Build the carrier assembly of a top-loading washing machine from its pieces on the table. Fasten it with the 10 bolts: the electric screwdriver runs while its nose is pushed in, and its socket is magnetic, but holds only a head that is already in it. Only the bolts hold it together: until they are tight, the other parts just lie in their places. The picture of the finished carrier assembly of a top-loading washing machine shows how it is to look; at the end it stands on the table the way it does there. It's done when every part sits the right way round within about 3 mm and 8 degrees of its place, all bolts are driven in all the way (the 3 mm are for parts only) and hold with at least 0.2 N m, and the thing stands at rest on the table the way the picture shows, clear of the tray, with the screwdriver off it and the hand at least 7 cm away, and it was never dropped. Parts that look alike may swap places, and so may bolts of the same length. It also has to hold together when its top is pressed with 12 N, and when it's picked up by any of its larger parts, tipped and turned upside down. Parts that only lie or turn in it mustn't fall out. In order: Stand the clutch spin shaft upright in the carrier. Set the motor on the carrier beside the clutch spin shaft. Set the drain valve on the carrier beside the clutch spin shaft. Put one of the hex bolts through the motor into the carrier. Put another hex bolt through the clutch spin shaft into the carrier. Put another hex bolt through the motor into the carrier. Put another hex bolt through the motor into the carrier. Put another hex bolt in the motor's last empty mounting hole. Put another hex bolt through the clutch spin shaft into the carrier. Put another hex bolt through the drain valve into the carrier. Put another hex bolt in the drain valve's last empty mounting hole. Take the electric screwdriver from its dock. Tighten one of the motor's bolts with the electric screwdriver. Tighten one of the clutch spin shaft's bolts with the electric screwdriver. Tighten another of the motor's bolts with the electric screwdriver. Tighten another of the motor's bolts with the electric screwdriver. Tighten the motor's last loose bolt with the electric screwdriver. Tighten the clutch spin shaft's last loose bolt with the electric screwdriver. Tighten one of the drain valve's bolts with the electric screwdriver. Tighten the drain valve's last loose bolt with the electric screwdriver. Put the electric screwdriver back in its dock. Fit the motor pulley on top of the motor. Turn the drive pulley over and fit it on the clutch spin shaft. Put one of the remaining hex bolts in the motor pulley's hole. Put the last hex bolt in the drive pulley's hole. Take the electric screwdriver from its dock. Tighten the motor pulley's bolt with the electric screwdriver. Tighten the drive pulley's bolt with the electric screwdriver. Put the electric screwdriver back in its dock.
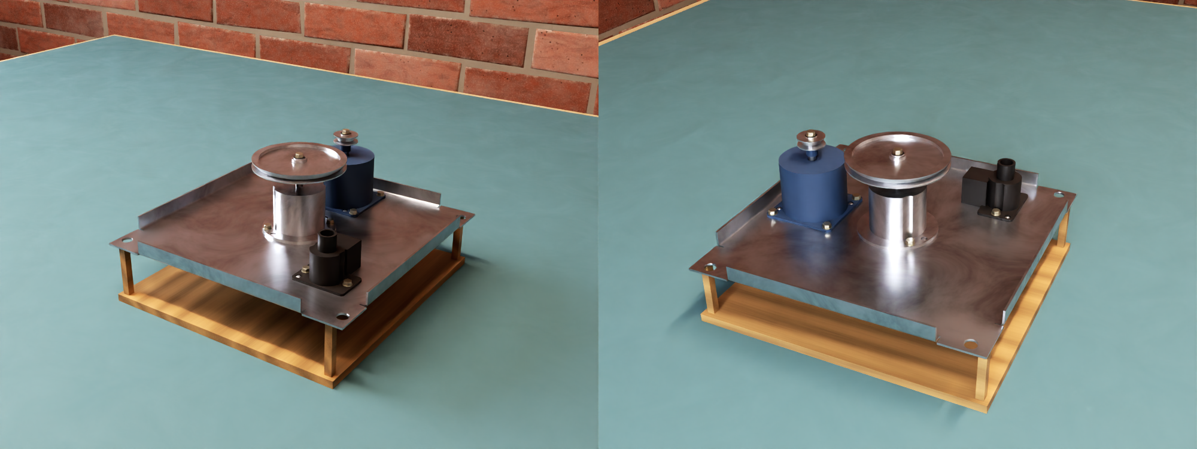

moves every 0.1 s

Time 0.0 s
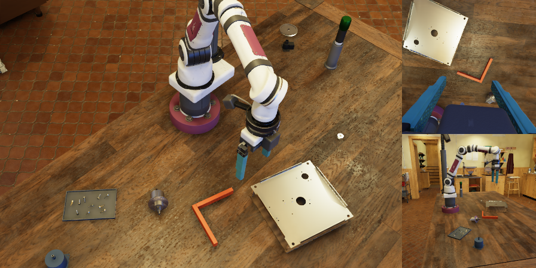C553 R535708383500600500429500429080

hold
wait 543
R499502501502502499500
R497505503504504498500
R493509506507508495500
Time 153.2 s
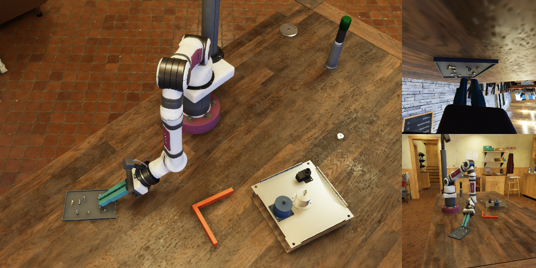C553 R436772393418552476519486403006

R545492500484511486500
R550494501483512484500
R552495502482513484500
R553495502482514484500
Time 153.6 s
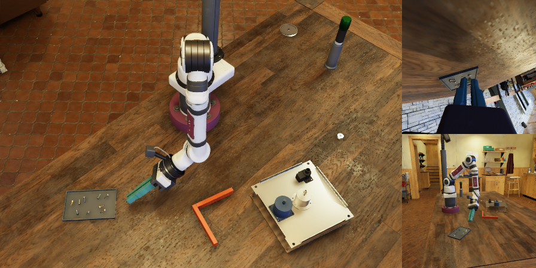C553 R457769394426563475497460408006

R553495501483515483500
R552495501484515482500
R552494501485516482500
R553493501485516482500
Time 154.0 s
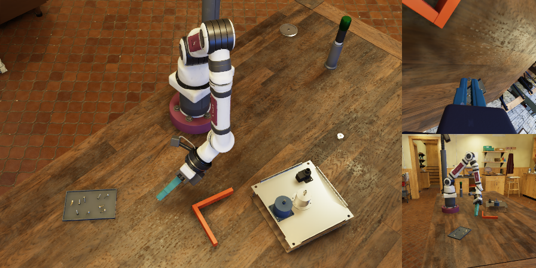C553 R479767394437573474467444424006

R553493500486517483500
R553494500487517483500
R553495500487518482500
R553495501488518481500
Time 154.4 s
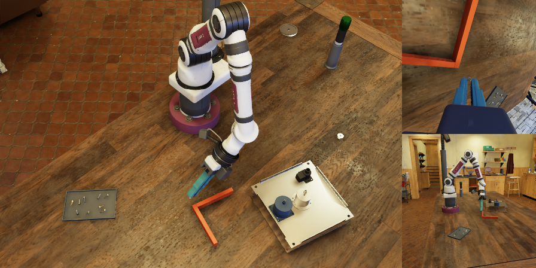C553 R502764395449582472437443448006

R553495501489518482500
R553495501490519482500
R554495501490520481500
R555495501491520481500
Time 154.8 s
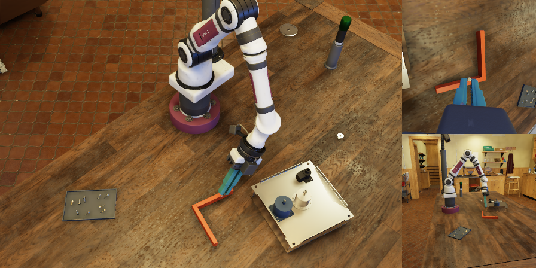C553 R524762396463588471413456477006

R555496501492519482500
R555497500493520482500
R556498500494520481500
R554500501494519481500
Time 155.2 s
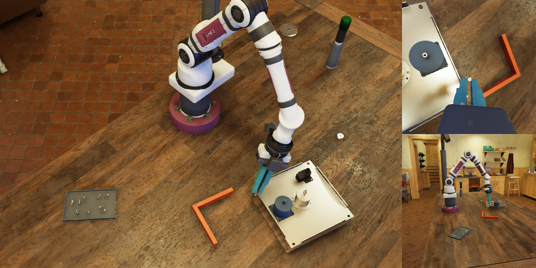C553 R547760396477593470403478507006

R550502501495518483500
R542504500497516486500
R532505498498512488500
R521506498498508491500
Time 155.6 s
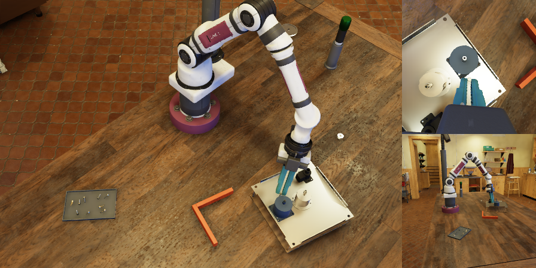C553 R562762396488594469404497528006

R513506498499505494500
R506505498
R501504498
R500503499
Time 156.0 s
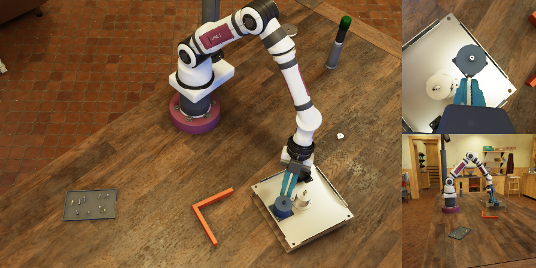C553 R565764395490595469405500531006

hold
R500500500
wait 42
R500502499
R500505499
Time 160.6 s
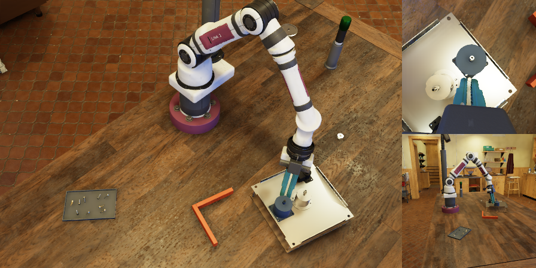C553 R565764395490595469405500531006

R500505499
R500504500
hold
R501502500
